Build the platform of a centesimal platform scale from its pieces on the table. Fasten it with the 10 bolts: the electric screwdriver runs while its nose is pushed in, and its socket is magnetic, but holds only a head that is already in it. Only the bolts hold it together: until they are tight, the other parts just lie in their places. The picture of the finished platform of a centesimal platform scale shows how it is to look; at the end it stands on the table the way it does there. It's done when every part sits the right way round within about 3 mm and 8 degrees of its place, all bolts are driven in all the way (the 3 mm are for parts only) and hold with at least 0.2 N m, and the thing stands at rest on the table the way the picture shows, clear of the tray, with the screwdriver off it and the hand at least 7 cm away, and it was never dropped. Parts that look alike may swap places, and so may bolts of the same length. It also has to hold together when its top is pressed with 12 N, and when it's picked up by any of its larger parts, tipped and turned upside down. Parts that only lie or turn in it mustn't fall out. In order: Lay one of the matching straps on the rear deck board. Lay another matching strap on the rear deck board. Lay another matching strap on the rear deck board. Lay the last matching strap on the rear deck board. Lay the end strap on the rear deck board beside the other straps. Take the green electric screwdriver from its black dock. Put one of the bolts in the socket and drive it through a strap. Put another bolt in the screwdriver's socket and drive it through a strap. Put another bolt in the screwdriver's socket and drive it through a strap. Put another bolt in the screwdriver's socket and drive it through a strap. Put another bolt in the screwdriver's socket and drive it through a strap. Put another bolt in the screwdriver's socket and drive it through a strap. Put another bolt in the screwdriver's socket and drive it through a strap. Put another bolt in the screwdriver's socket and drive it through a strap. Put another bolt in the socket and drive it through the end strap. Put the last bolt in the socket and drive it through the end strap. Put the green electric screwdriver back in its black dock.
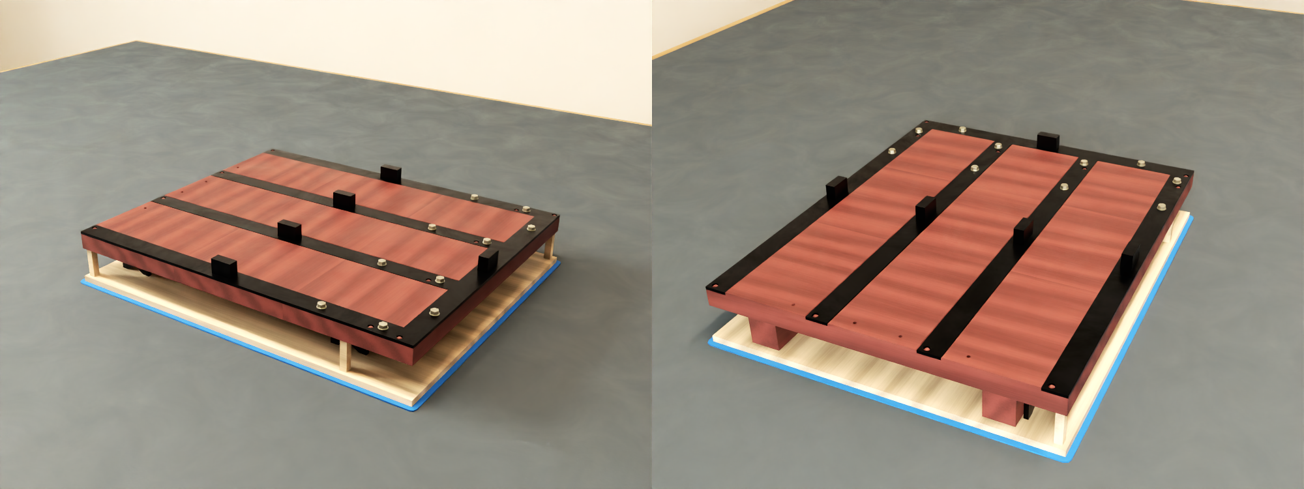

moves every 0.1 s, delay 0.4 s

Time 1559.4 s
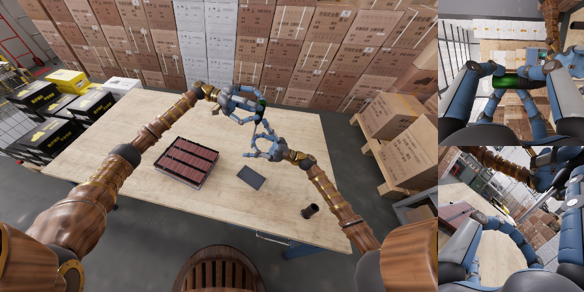C551 R539645379408480534534500594000t500492662i634500668m500507662r366500667e628655253 L540600379589502454465568435039t500531676i530502677m499472676r472498676e411622333 E500550

Lt497479488
Lt497479488
Lt497479489
Lt497479489
Lt497479488
Lt497479488
Lt497479488
Lt497479488
Lt497479488
Lt497479489
Lt497479489
Lt497479488
Lt497479488
Lt497479488
Lt497479488
Lt497479488
Lt497479489
Lt497479489
Lt497479488
Lt497479488
Lt497479488
Lt497479488
Rm501499500 Lt497479489
Lt497479489
Lt497479488
Lt497479488
Rm500499499 Lt497479488
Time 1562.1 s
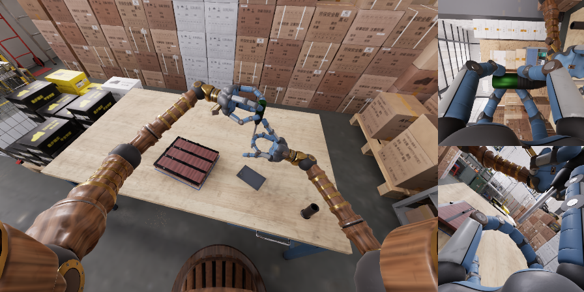C551 R539645379408480534534500594000t500492662i634500668m500507662r366500667e628655253 L540600379589502454465568435039t500530676i530502677m499472676r472498676e411622333 E500550

Lt497479488
Lt497479489
Lt497479489
Lt497479488
Lt497479488
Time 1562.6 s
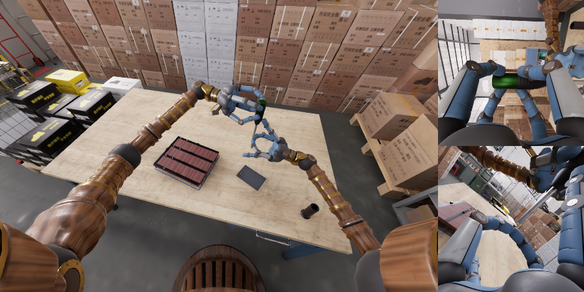C551 R539645379408480534534500594000t500492662i634500668m500507662r366500667e628655253 L540600379589502454465568436039t500531676i530502677m499472676r472498676e411622333 E500550

Lt497479488
Lt497479488
Lt497479489
Lt497479489
Rm499499500 Lt497479488
Lt497479488
R498497499 Lt497479488
R499496500 Lt497479488
R499495500 Lt497479489
R499494500 Lt497479489
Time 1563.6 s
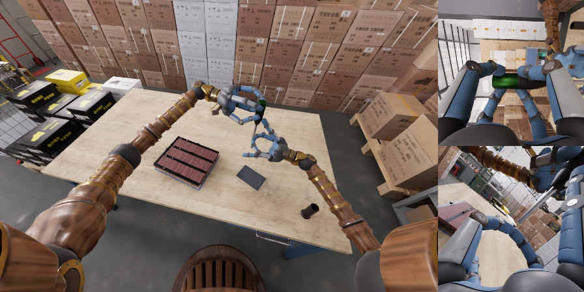C551 R539645379408480534534500594000t500492662i634500668m500507662r366500667e628655253 L540600379589502454465568436039t500531676i530502677m499472676r472498676e411622333 E500550

R499495499 Lt497479489
R499496499 Lt497479488
Lt497479488
R498498499 Lt497479488
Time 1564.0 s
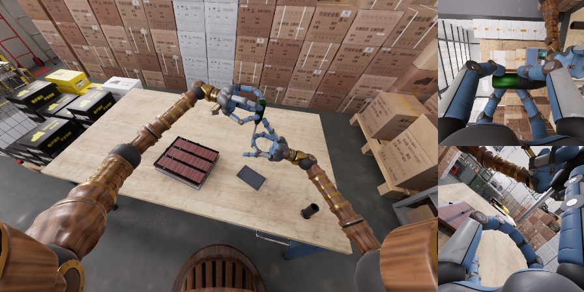C551 R539644379408480534534500594000t500492662i633500668m500507662r366500667e628655253 L540599379589502454465568436039t500530676i530502677m499472676r472498676e411622333 E500550

R498498499m501499499 Lt497479488
Lt497479489
R498498499 Lt497479489
R498498498 Lt497479489
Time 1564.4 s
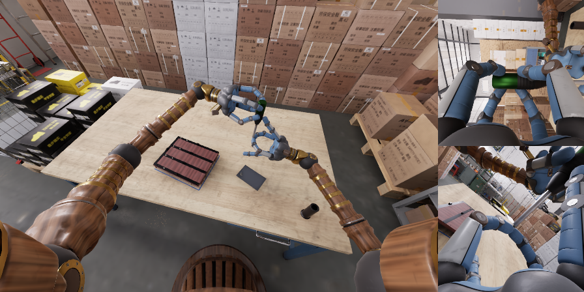C551 R539642379408480534534500594000t500492662i634500668m499507662r366500667e629655254 L540600379589502454465568436039t500530676i530502677m499472676r472498676e411622333 E500550

R499498498 Lt497479488
R500498499 Lt497479488
R499498500 Lt497479488
R497498500 Lt497479488
